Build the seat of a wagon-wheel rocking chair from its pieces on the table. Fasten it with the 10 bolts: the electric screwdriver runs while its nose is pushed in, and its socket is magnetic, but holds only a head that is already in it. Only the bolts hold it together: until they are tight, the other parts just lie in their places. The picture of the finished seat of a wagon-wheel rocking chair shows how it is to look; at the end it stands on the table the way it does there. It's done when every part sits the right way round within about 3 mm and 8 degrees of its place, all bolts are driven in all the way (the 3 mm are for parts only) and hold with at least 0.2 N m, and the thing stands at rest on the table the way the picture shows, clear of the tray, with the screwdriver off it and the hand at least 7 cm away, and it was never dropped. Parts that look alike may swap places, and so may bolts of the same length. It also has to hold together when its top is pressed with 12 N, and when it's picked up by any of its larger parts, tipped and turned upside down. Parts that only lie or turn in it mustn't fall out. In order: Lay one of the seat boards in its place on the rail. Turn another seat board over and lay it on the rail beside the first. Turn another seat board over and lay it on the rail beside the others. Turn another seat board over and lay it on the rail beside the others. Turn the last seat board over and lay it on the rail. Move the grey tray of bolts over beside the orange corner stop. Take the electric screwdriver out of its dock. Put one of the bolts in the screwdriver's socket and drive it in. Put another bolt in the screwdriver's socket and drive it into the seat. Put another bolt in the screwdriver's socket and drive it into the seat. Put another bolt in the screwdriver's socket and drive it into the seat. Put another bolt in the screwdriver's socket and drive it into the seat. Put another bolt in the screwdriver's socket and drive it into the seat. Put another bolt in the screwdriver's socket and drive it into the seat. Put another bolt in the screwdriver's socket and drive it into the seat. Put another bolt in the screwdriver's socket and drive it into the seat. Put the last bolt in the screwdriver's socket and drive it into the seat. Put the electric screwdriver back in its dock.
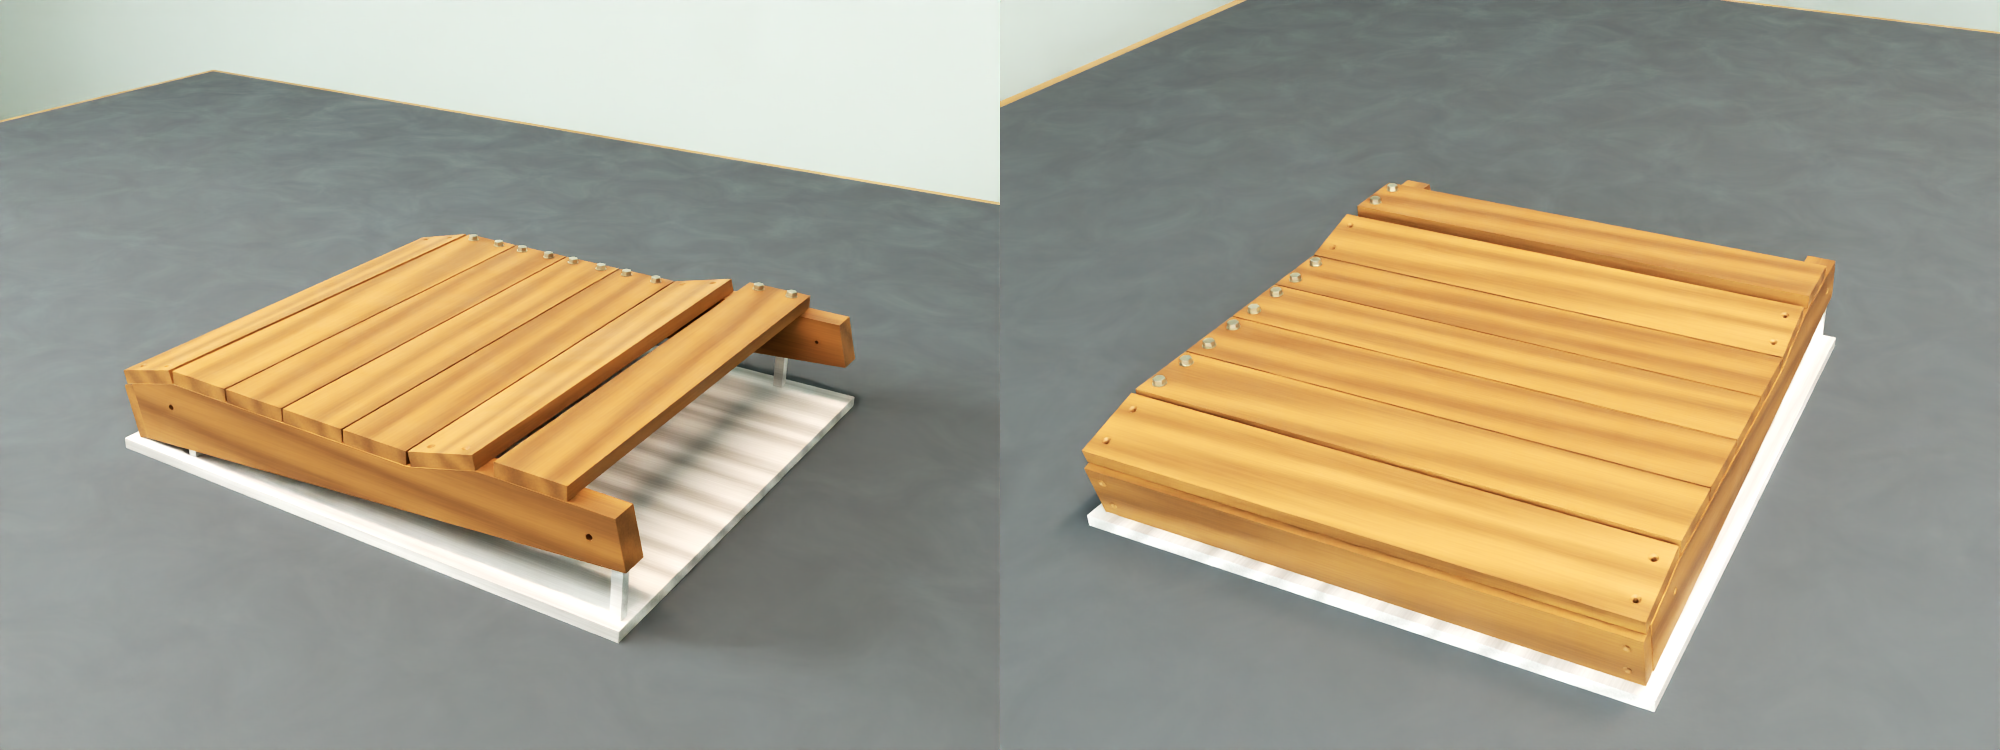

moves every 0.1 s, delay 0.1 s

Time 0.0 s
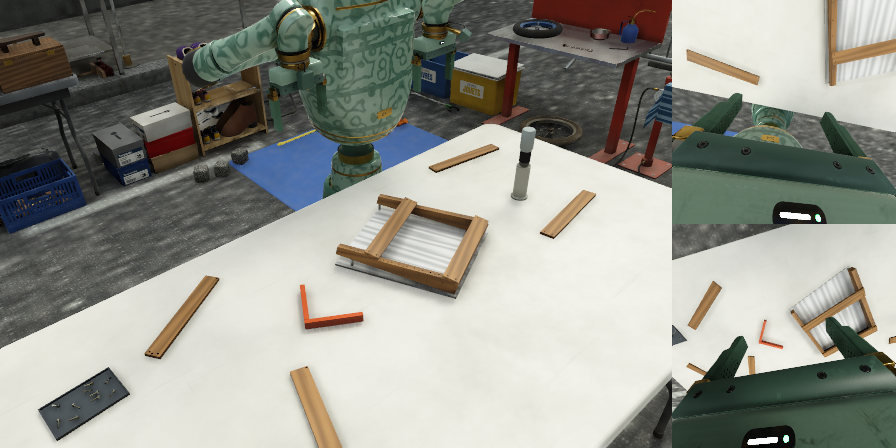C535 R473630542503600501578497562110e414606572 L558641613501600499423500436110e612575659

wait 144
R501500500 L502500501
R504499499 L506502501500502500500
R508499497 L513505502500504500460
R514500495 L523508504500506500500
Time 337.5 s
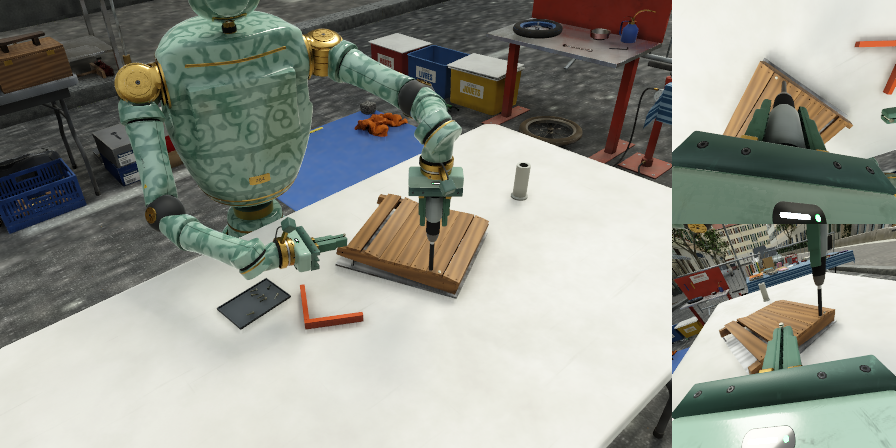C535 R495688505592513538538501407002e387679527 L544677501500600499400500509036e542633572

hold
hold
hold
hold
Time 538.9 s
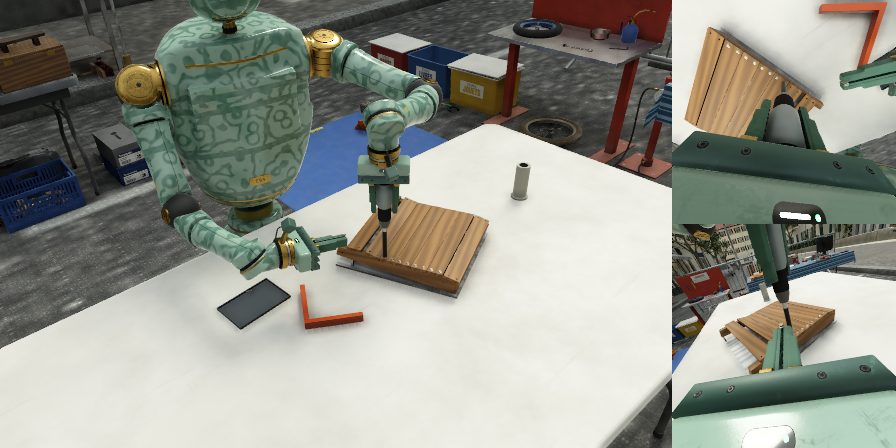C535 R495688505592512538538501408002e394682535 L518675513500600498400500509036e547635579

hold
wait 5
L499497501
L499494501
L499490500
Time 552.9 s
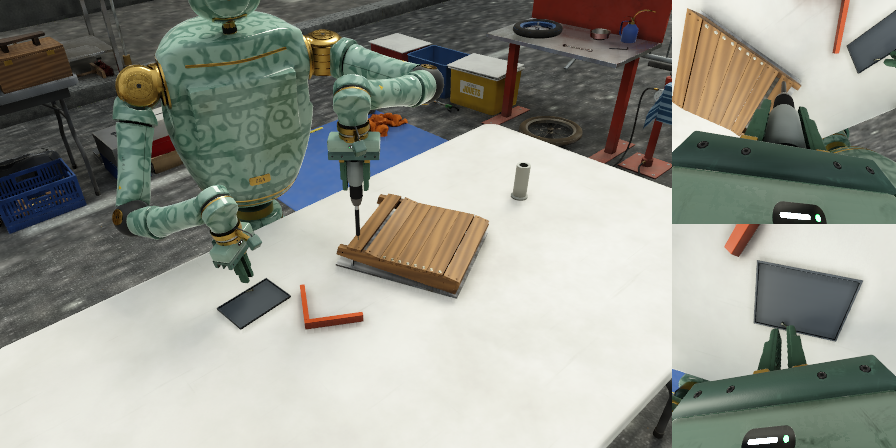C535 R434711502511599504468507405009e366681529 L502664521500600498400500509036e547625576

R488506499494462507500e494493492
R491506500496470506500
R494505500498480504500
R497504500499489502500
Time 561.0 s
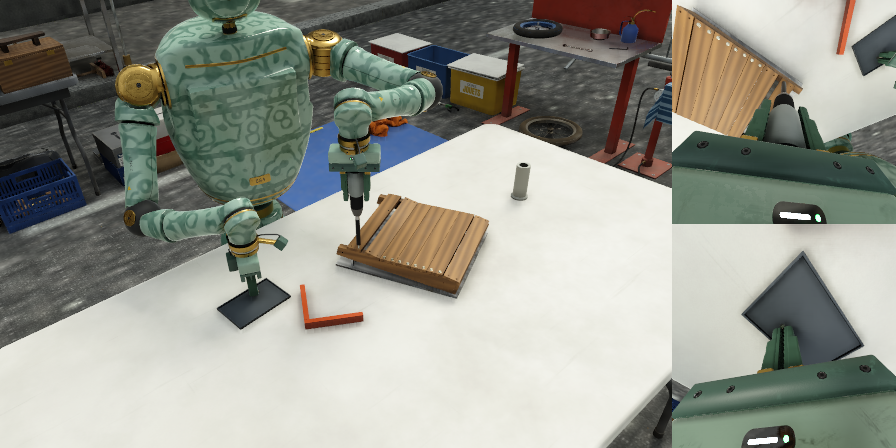C535 R438721501500600498525498403003e373682529 L502671521500600499400500509036e546630577

L499498504
R498500500 L499501500
R498501500
R499503500
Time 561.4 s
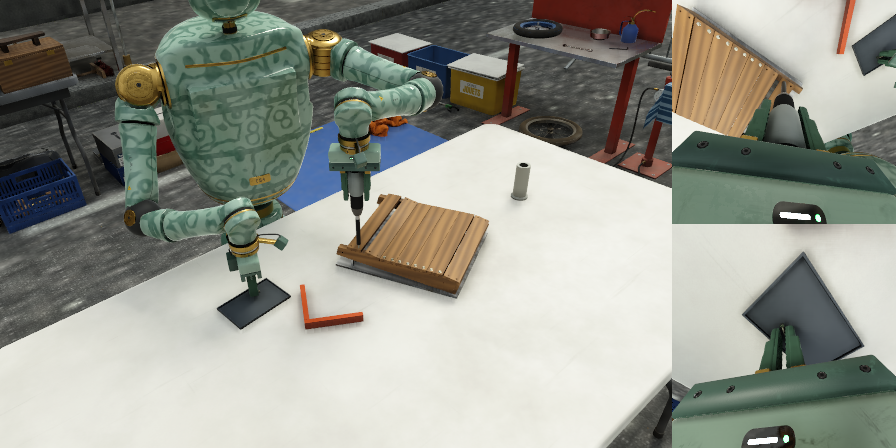C535 R438721501500600498525498403007e373682529 L502671521500600498400500509036e546630577

R500503500
hold
hold
hold
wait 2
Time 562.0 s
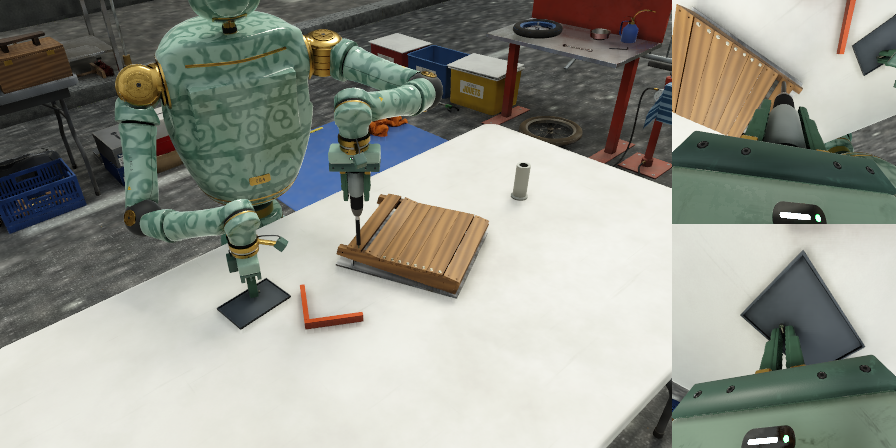C535 R438722501500600498525498403006e373682529 L502671521500600498400500509036e546630577

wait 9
R500501501500500500503 L500500500
R500500501500500500503 L500501500
L500503500
R500500500500500499497 L499505500
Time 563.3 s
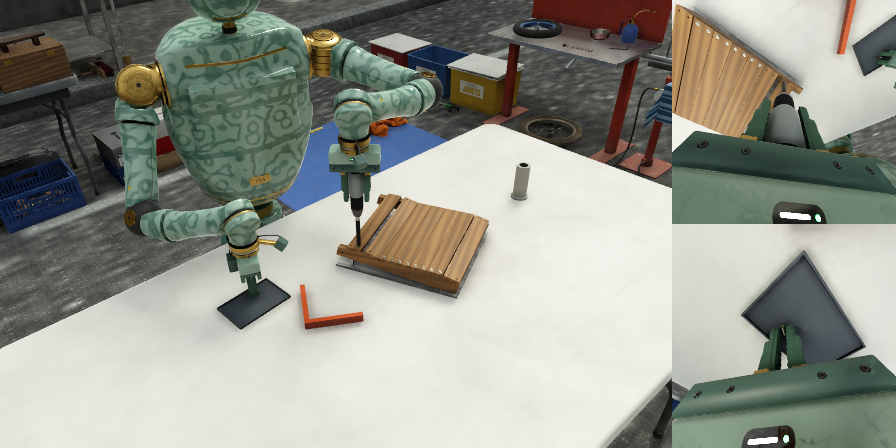C535 R438722501499600498525498403009e373682529 L502672521500600498400500509036e546631577

R500500500500500499491 L499505500
R500500500500500500500 L500505501
L500505501
hold
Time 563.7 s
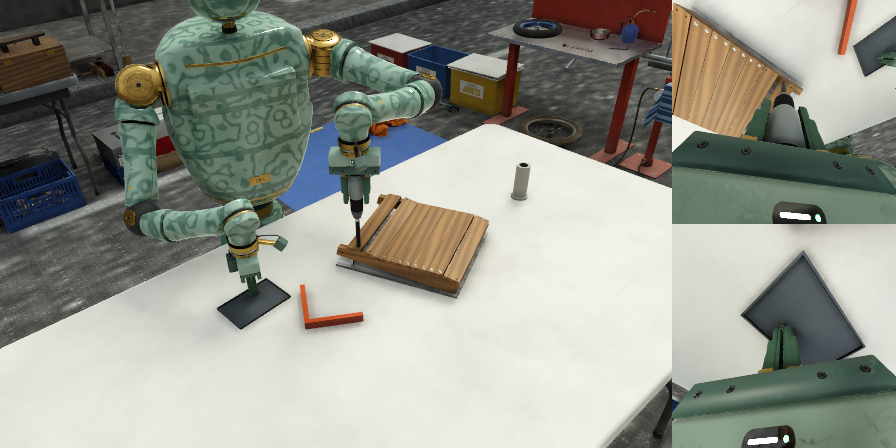C535 R438722501500600498525498403002e372682529 L502673521500600498400500509036e546632577

R500499500
R500496500500501500500 L500504500
R500492500500504499500e501500500
R501488500501511498500
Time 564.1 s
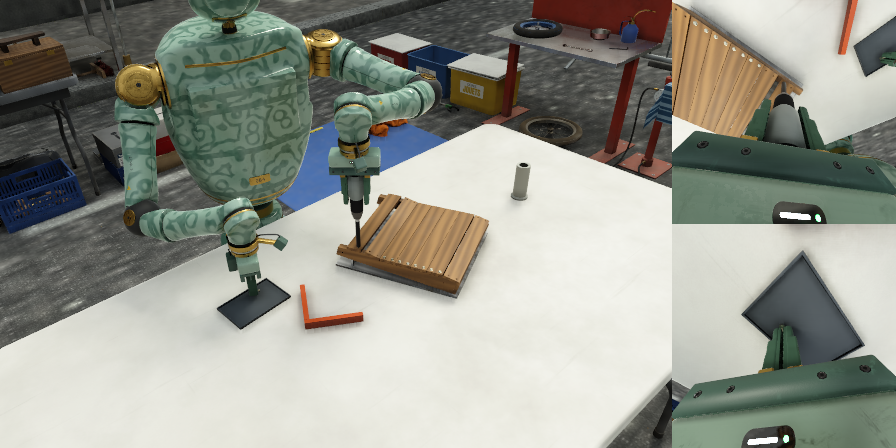C535 R438721501500600498524498403002e372682529 L502674521500600499400500509036e546632577

R503486501503519496500
R506485501505528495500
R509486501506536494500e501500500
R512489500508542493500 L500504501
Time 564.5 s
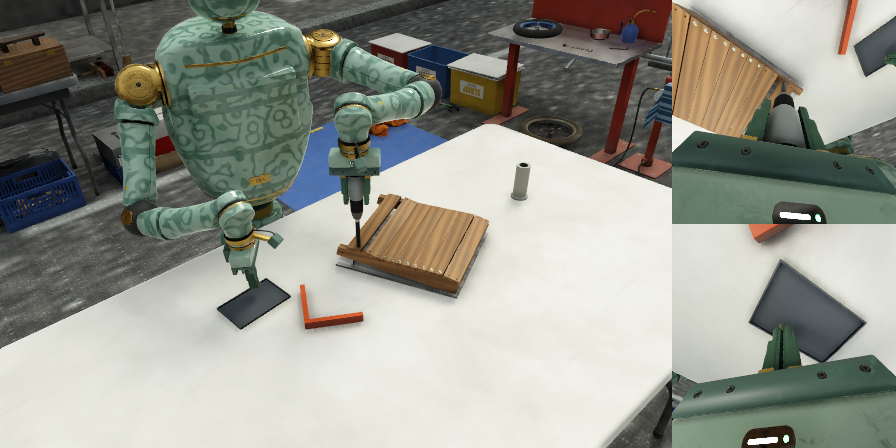C535 R439715501506600502489502401002e372681528 L502674521500600499400500509036e546632577

R514492501511544493500
R514493500513545494500e504503504
R514493500514545495500
R515493501516544496500
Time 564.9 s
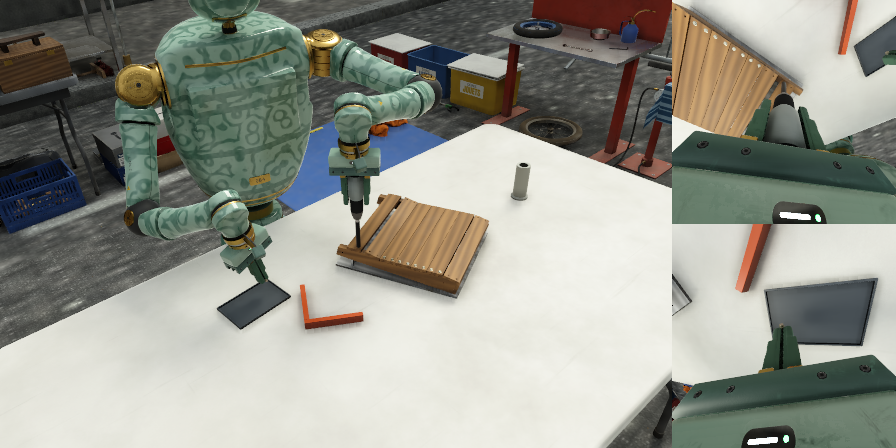C535 R445711501520597510431522431002e373682529 L502674521500600498400500509036e546632577

R515492501517544497500e506503505 L500504500
R514492501519543498500
R514492501521542498500
R515492500522541499500e506502504
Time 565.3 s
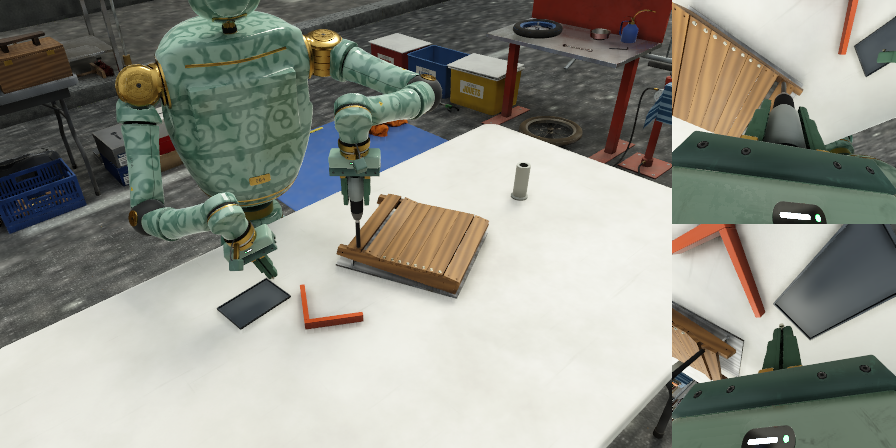C535 R451708502534592519407536496002e375683531 L502674521500600499400500509036e546632577

R515492500523541500500
R515492500525540500500 L500504501
R514491501527539501500e506503505
R514491501529538502500
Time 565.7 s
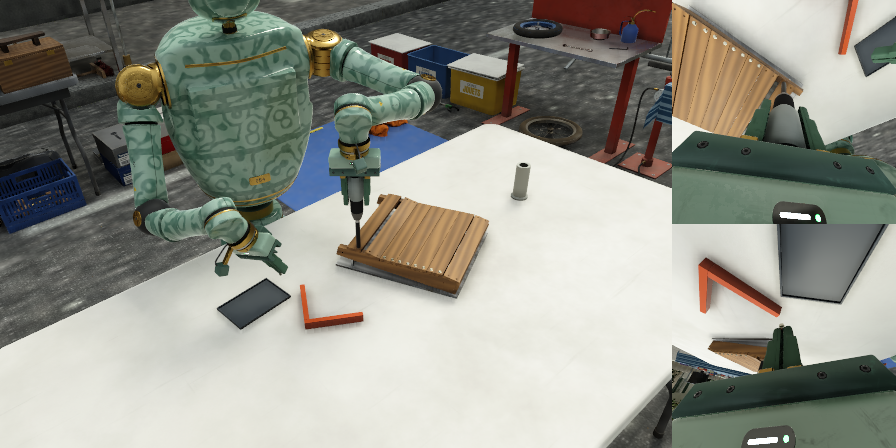C535 R458705502549583525426525562002e378683532 L502674521500600498400500509036e546632577

R514492501530537502500 L501504500
R515492500531535503500
R515492500532534504500e508501504
R514491500533533504500 L500504501
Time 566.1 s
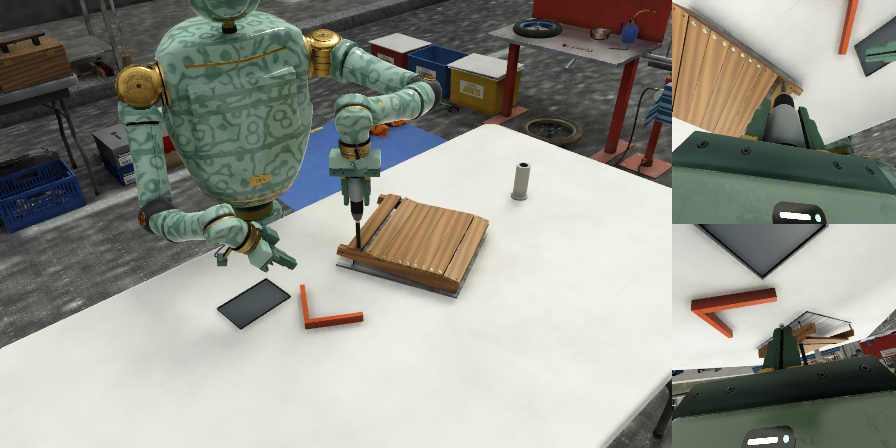C535 R465701502562572531471484594002e380684533 L502674521499600499400500509036e546632577

R514491501534531505500
R514491500536530505500
R514491500537529505500e508501503 L500504500
R513491500538527506500
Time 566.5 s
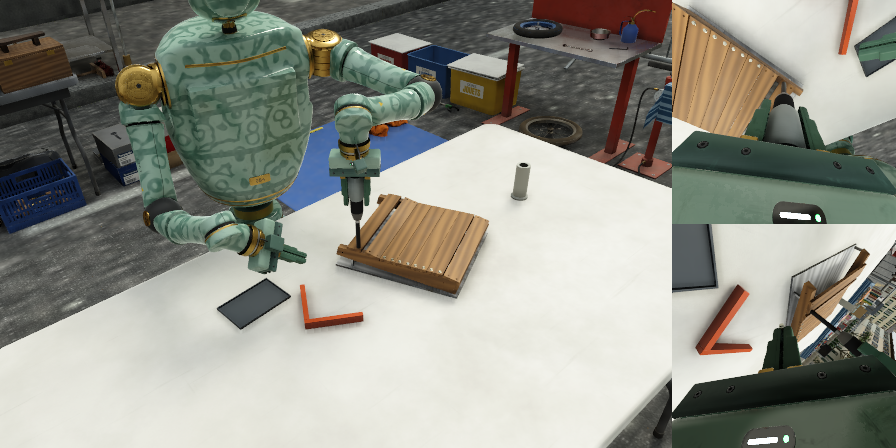C535 R471697502574558534516436575002e383684534 L502674521500600498400500509036e546633578

R513491500539525507500
R513490500540523507500e507499501 L500504501
R514490500541522507500
R514491500542521508500
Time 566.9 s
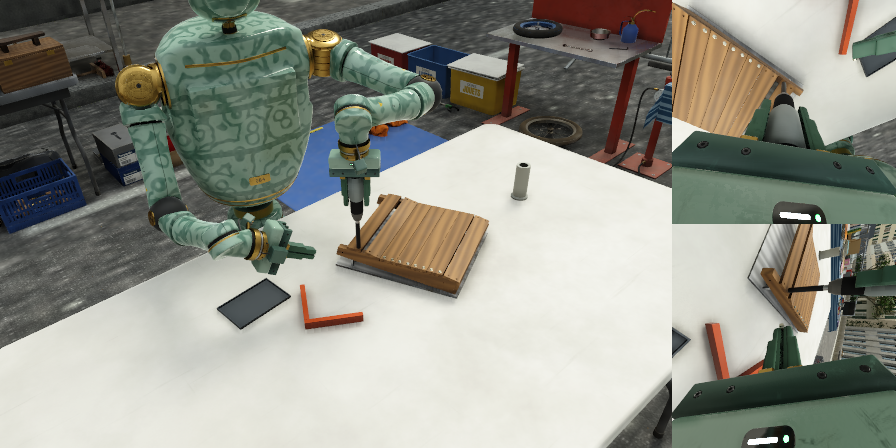C535 R477693501582544536541410514002e386684534 L502675521500600498400500509036e546633578

R513491500542519509500e507499501
R513491501543517509500 L500504500
R513492502544515509500
R513495502544513509500
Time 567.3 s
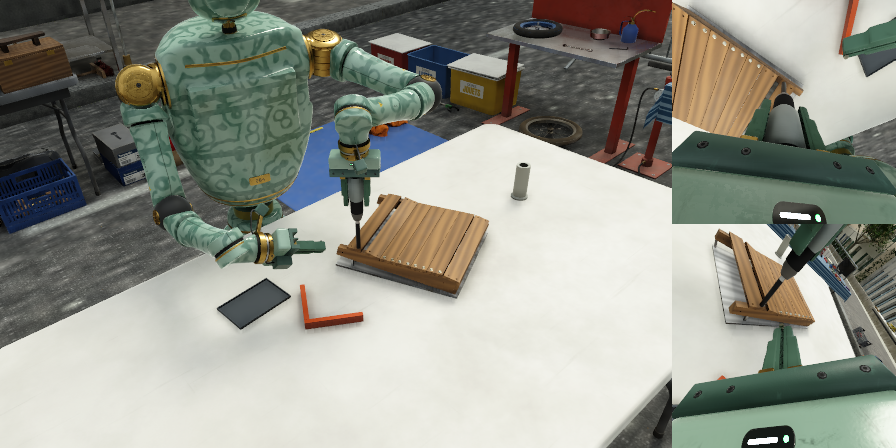C535 R483689501588530537546430446002e389683535 L502675521500600498400500509036e546633578

R514497503543511509500e508501504
R515498506539509509500
R515499507532507507500
R514500507523504505500
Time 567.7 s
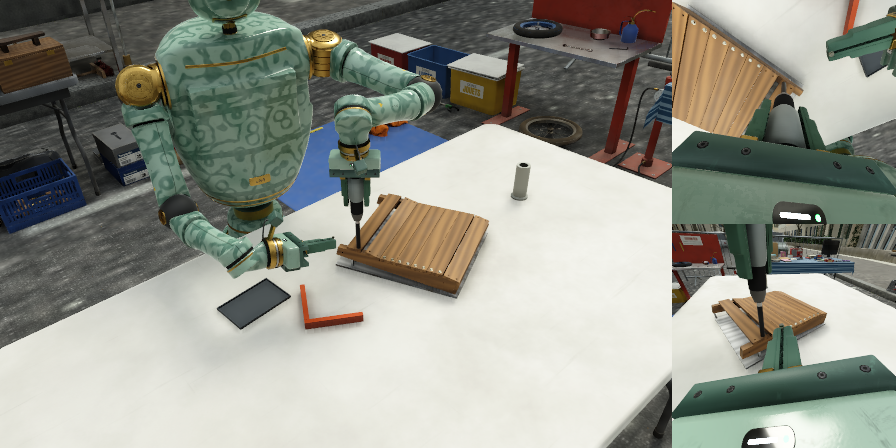C535 R489688503591517538541482411002e392683535 L502675521500600499400500509036e546633577

R513501506515502503500
R510501504507501502500
R506500503 L500502500
L500500500
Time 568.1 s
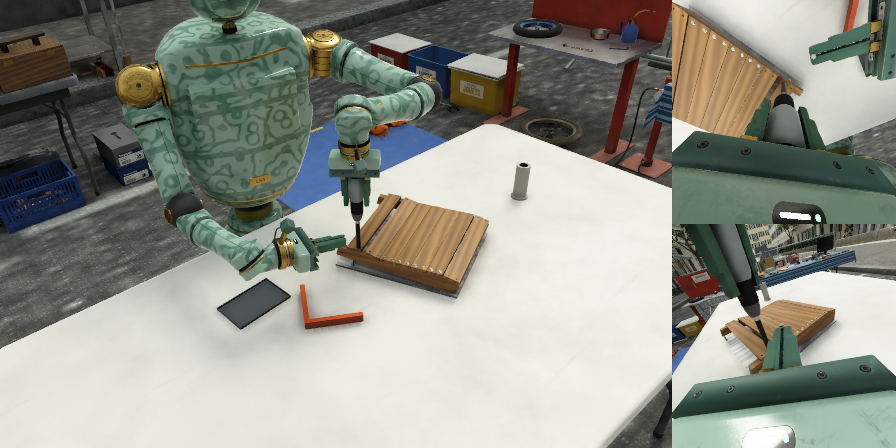C535 R494688505591513538539501408002e396683536 L502675521500600499400500509036e546633577

L500498500
R500500500 L501498500
L501498500
L500497501
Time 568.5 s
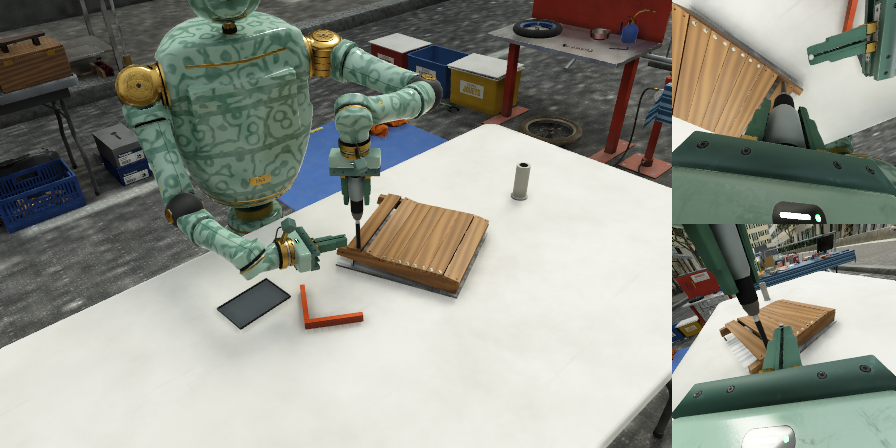C535 R495688505591513538539501408002e396683536 L502674521499600499400499509036e546632577

L499497502e499502501
L499497501
L499497500
L500498499
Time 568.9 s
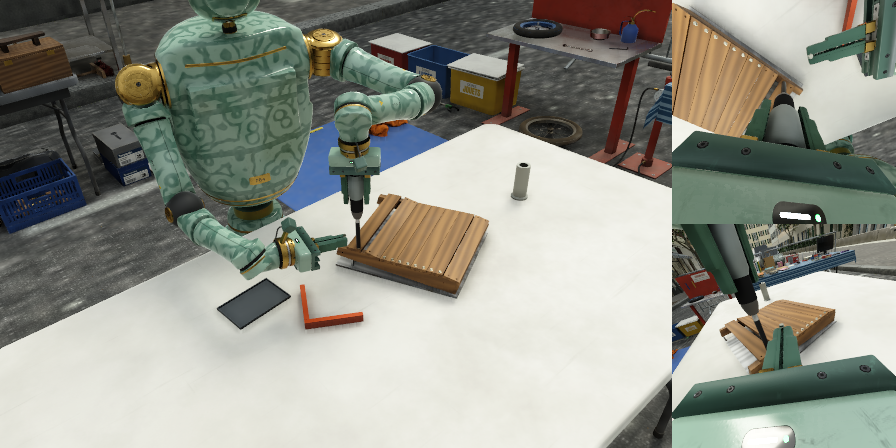C535 R495688505591513538539501408002e396682536 L502673521500600498400500509036e546633578

L501498500
hold
L499497502
hold
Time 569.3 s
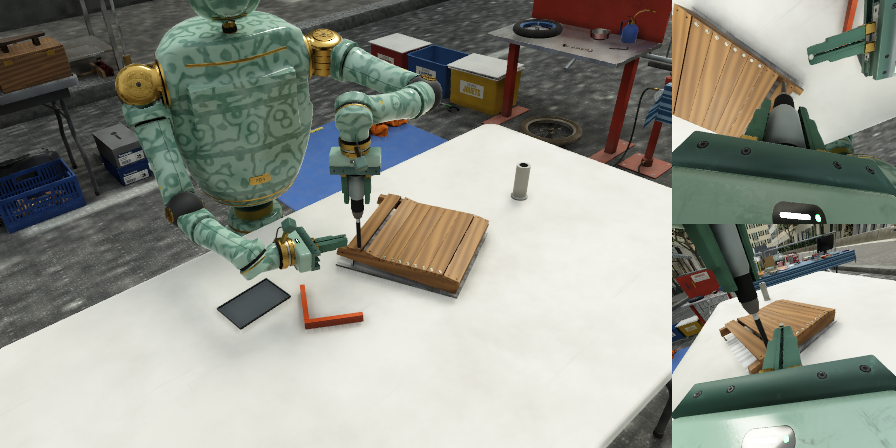C535 R495688505591513538539501408002e396682536 L502673521500600498400500509036e546632577

L499498500
hold
hold
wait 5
L500497500
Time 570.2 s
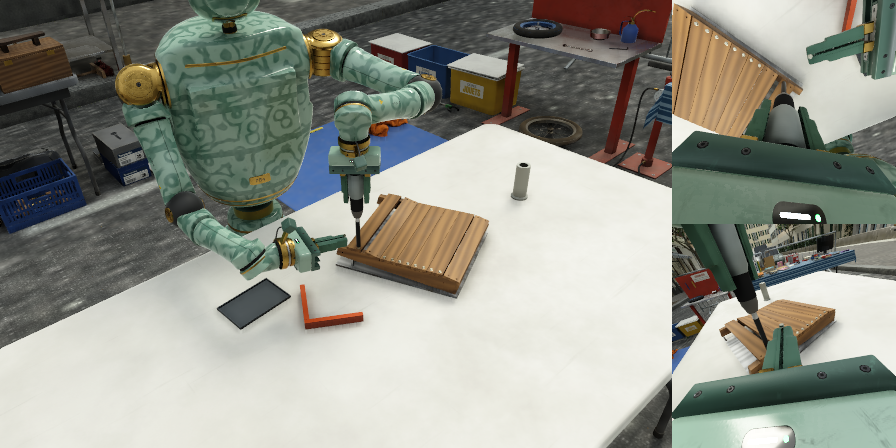C535 R495688505591513538539501408002e396682536 L502673521500600498400500509036e546632577

L500494501
L499488500
L499479498
L497472493
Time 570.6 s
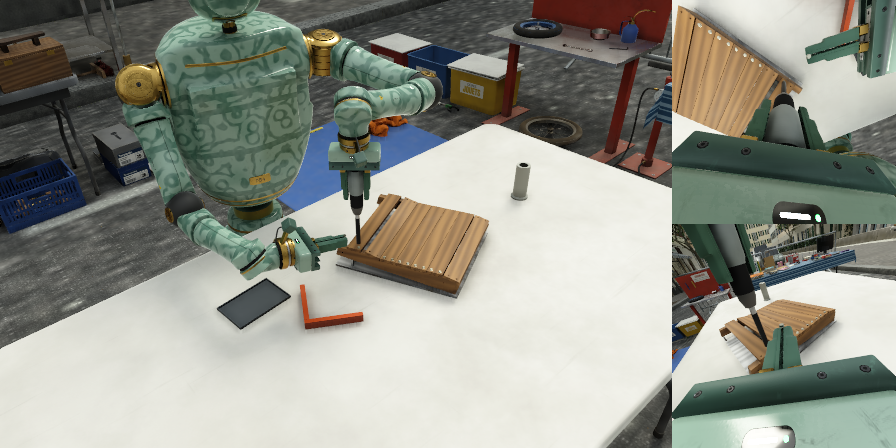C535 R495688505591513538539501408002e396682536 L502669521500600498400500509036e546630577

L494466486
L491464480
L488466474e481478476
L487472473
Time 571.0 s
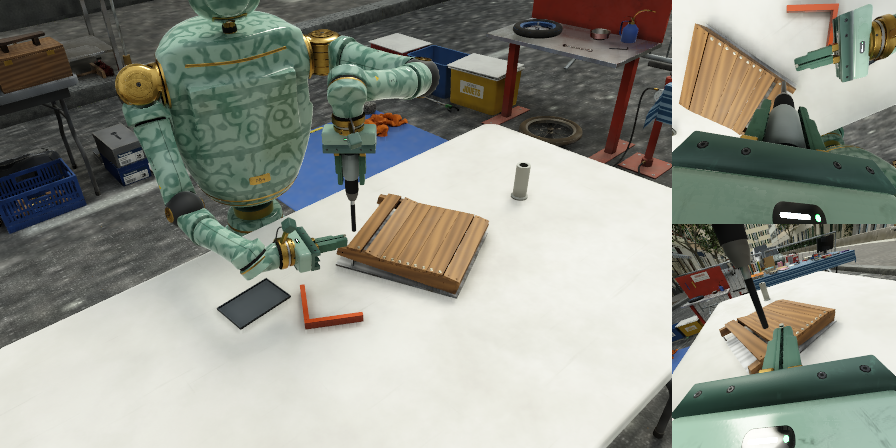C535 R495688505591513538539501408002e396682536 L499655514500600499400500509036e543619571

L489481476
L492489483
L496496492
L498501497
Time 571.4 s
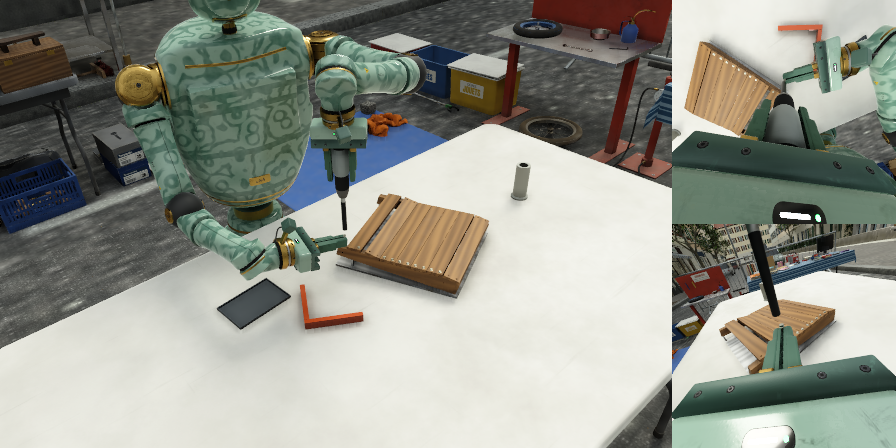C535 R495688505591513538539501408002e396683536 L495648504500600499400500509036e534613563

L499503499
L500503500
L500503501
L500503501
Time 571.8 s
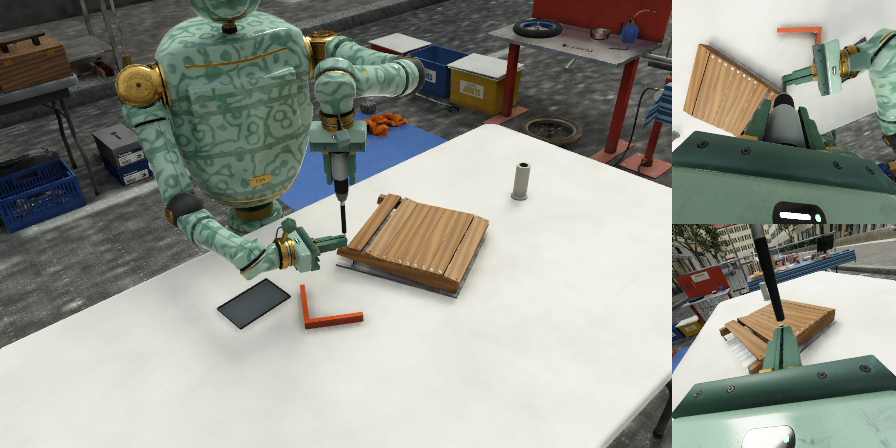C535 R495688505591513538539501408002e396683536 L495650504500600498400500509036e533614562

L500502501
L499502501
L499502501
L500502501
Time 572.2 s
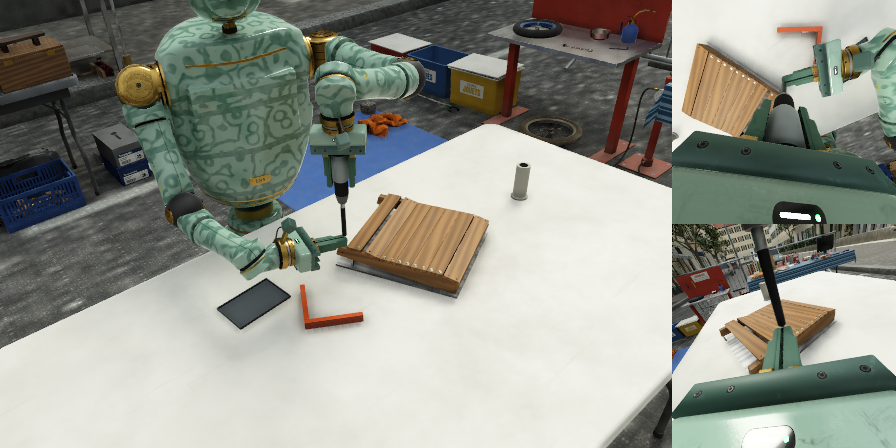C535 R495688505591513538539501408002e396683536 L494651504500600498400500509036e534615562

L500502501
L500503500
hold
L500502499
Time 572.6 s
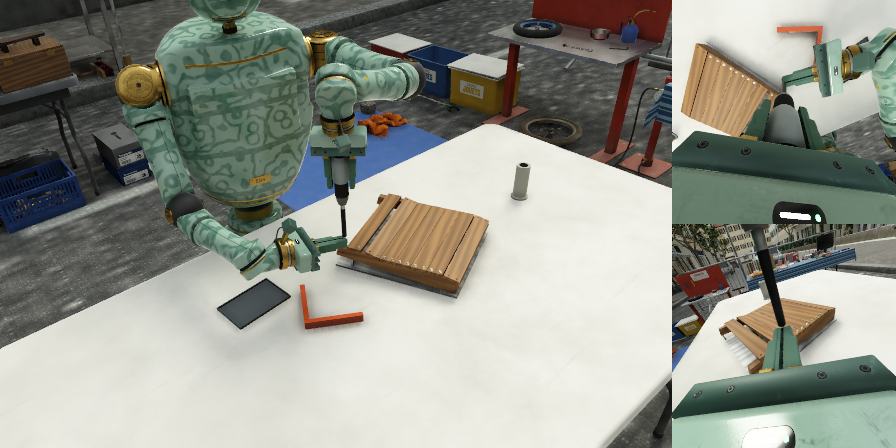C535 R495689505591514538539501408002e396683536 L495652504500600499400500509036e534616562

L501501500
L501501502
L501502503
L499502503
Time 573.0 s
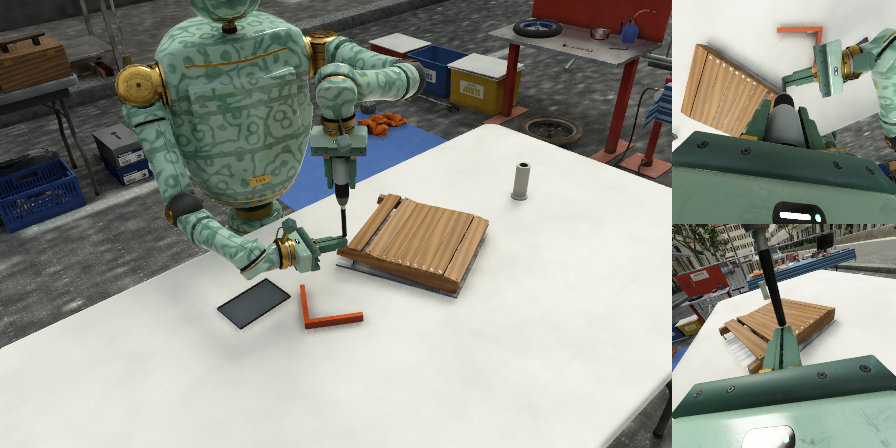C535 R495689505591514538539501408002e396683536 L495652504499600498400499509036e534616562

R499497500501501499500 L498502502
L497503501
L498504500
L499504501
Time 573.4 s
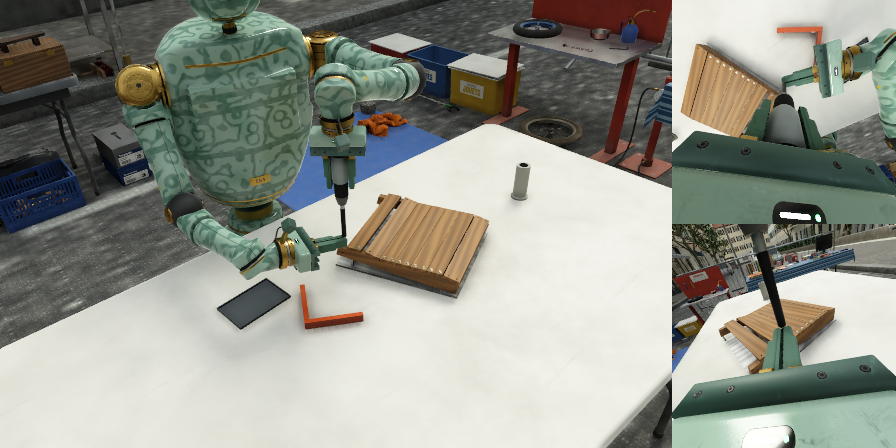C535 R495688505592513538538501407002e396683537 L494653504500600498400500509036e534616562

L500504501
hold
hold
L499501500
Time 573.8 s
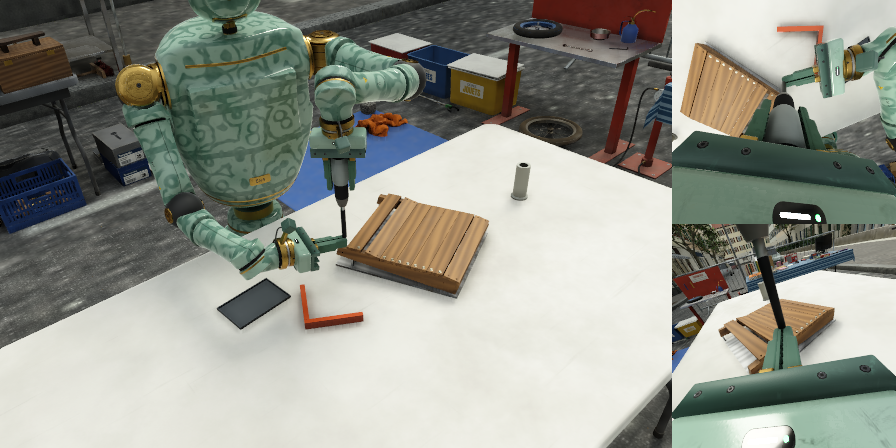C535 R495688505592513538538502407002e396683537 L494653504500600498400500509036e534617562

L499497500
L499495500
L499497500
R500500501
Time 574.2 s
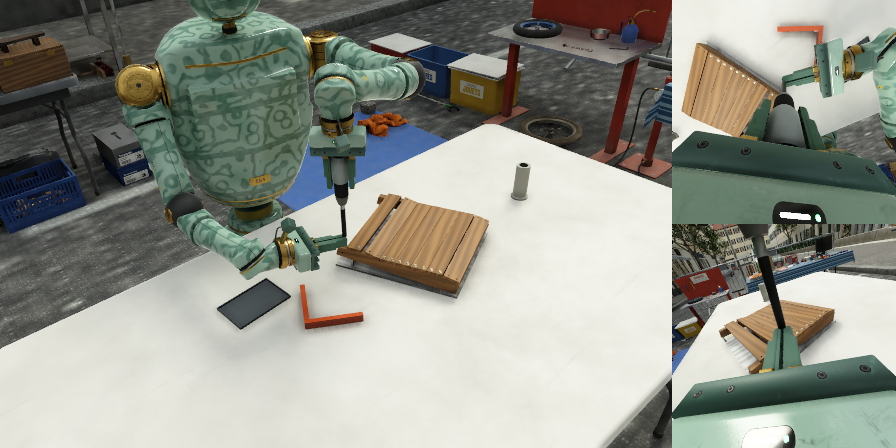C535 R495688505592512538538501407002e396683537 L494652504500600499400500509036e534616562

hold
hold
hold
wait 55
R500500501500499500514
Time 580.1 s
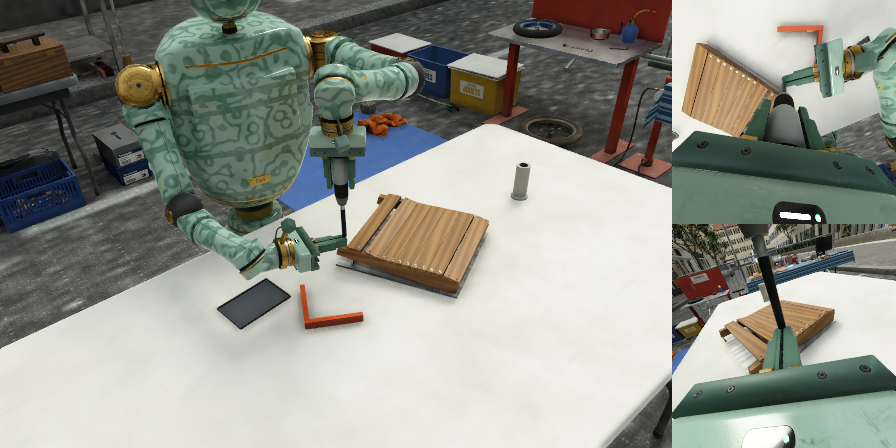C535 R495688505592512538538501407002e396683537 L494652504500600499400500509036e533616562

R500500501500499500512
hold
hold
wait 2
L500498501
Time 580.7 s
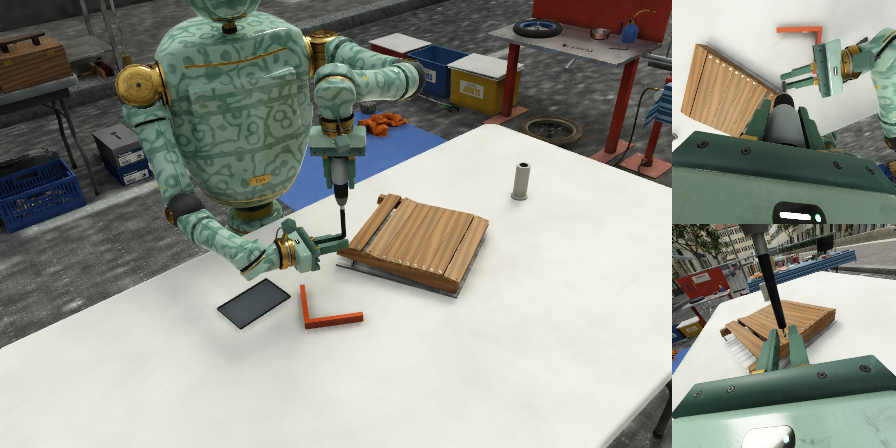C535 R495688505591512538539502408014e396683536 L494652504500600498400500509036e534616562

L500495501
R499499500 L500491502
R495499498 L500490505
R490499497 L501492509
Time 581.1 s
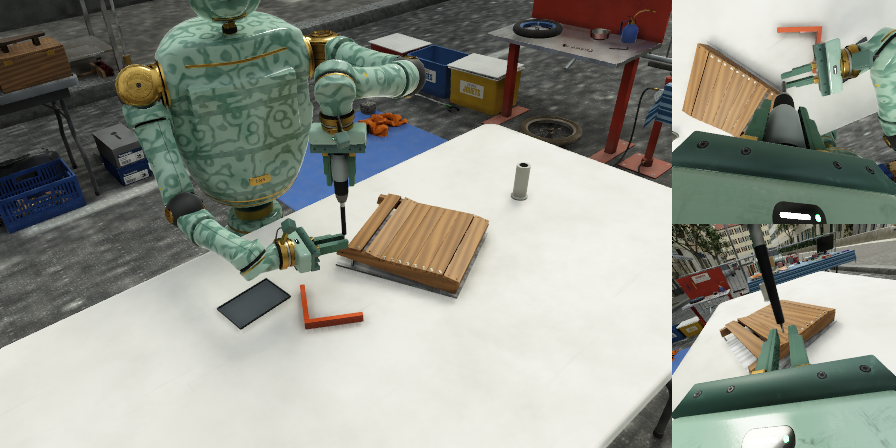C535 R494688505591512538539502408014e396683536 L494650504500600498400500509036e534614562

R487499495 L502499516
R486499494 L502508523e515509514
R487500495 L503519529
R490499496 L504525531
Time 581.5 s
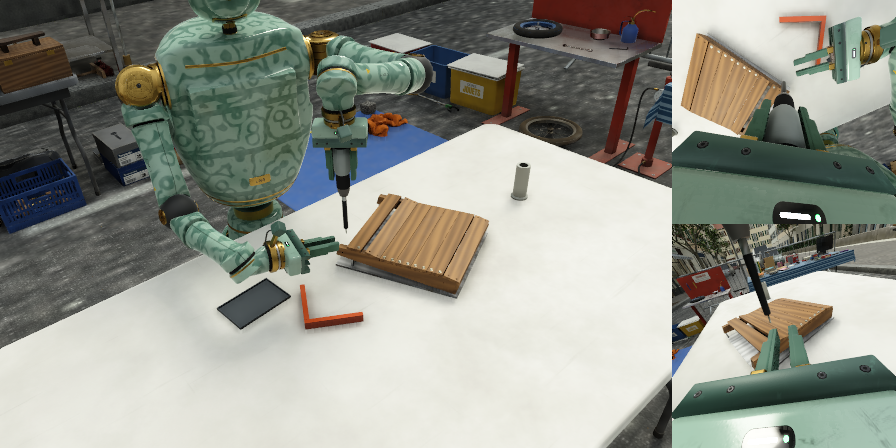C535 R489688502592513538538501408014e392683535 L496652512500600498400500509036e538615566

R494499498 L504524527
L502520521
L501514513
L500508506
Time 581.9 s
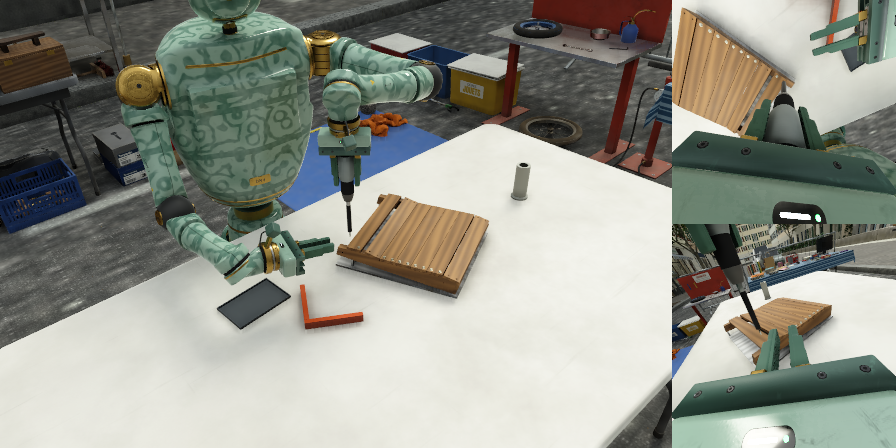C535 R487688502591513538539501408014e390684535 L497662522500600498400500509036e545622574

L500503502
L500500501
hold
hold
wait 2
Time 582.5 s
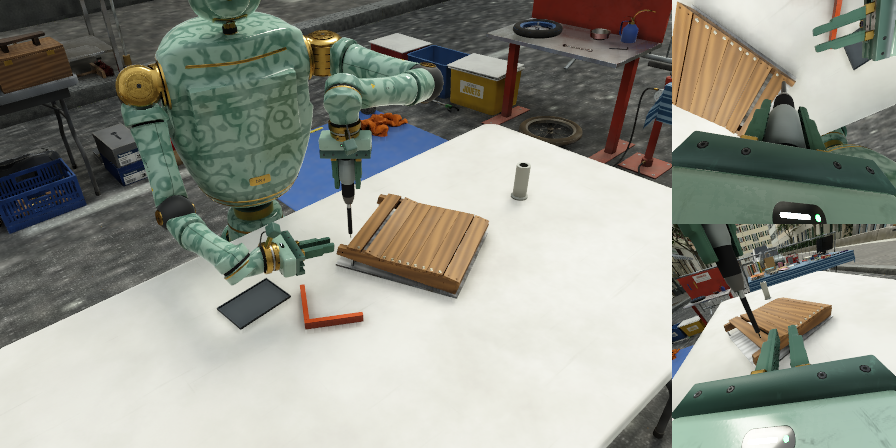C535 R487688502591512538539502408014e390684535 L498664523500600498400500509036e546624575

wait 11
L500500501
L500502501
L499506501
L499510501
L499510501e499512501
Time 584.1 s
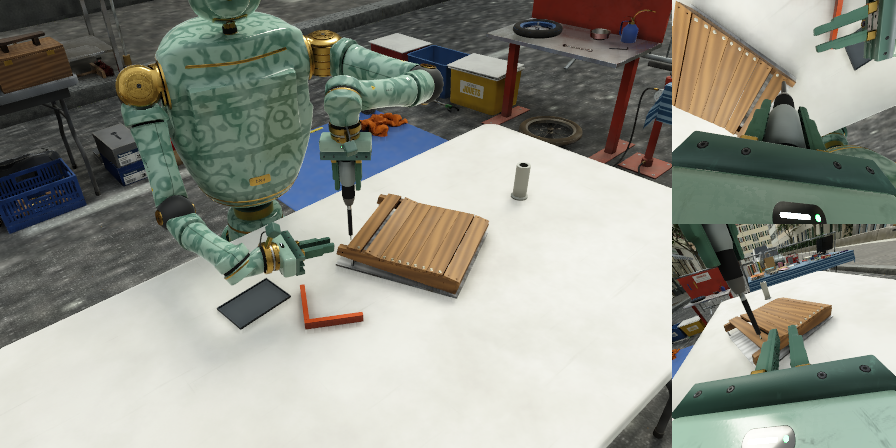C535 R487688502591512538539502408014e390684535 L498666523500600498400500509036e546625575

L499506501
L500504500
L502503500
L501502501
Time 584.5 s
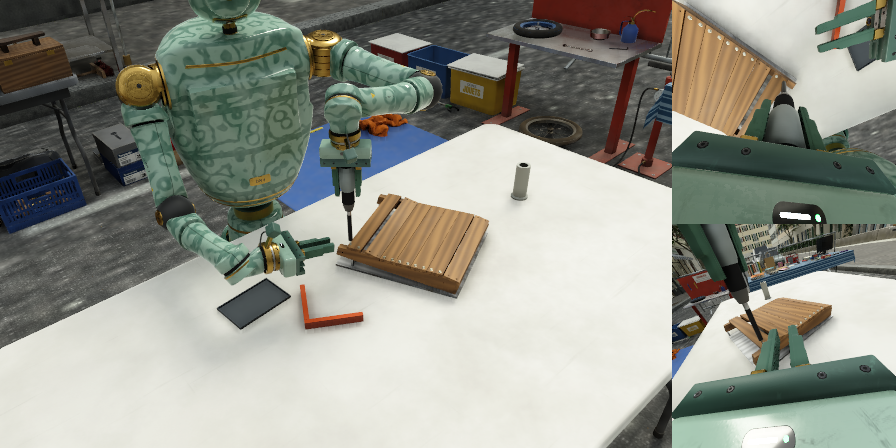C535 R487688502591512538539501408014e390684535 L498670523500600498400500509036e546629576

L498500503
L496500501
L497500498
L500500498
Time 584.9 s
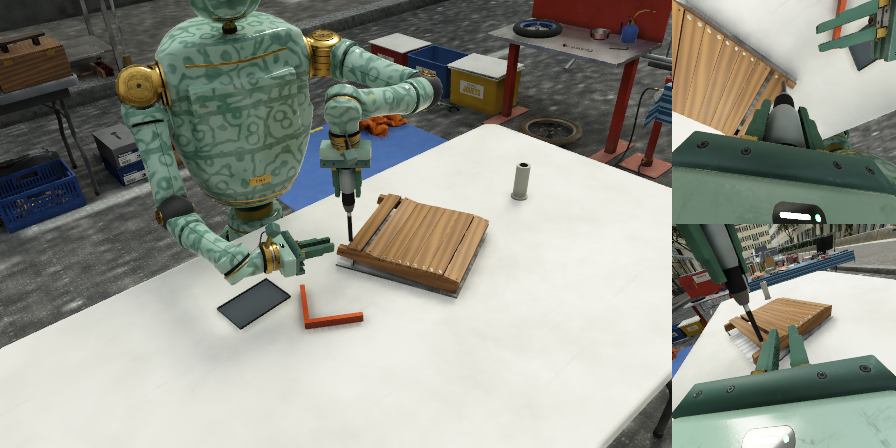C535 R487688502591512538539501408014e390684535 L497670524500600498400500509036e546629576

L503500501
L502500502
L498500503
L497500501
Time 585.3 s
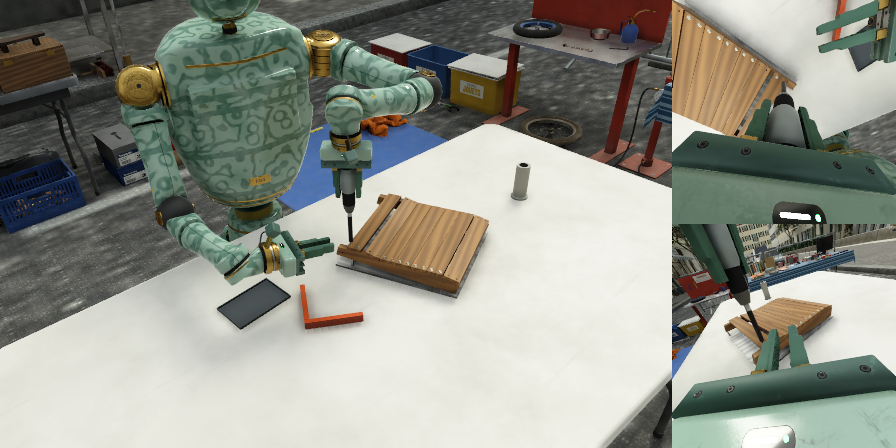C535 R487688502591512538539502408014e390684535 L498670523499600498400500509036e546630576

L500499498
hold
L501499503
hold
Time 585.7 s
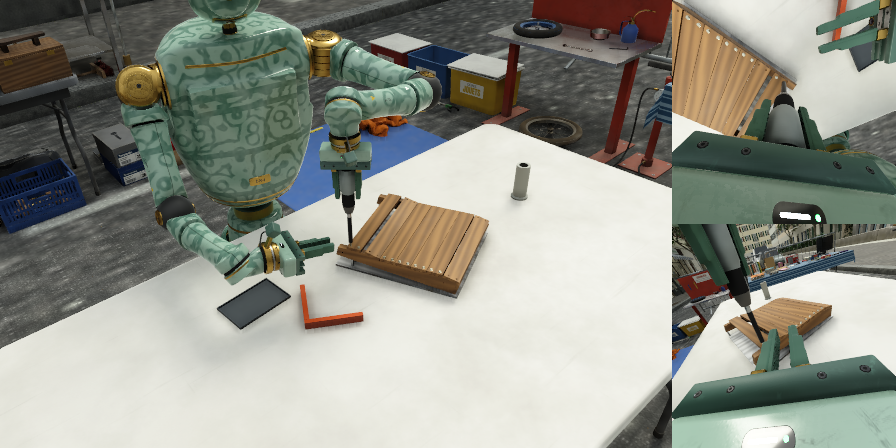C535 R487688502591512538539502408014e390684535 L497671523500600499400500509036e545630576

L499501501
L499501499
hold
hold
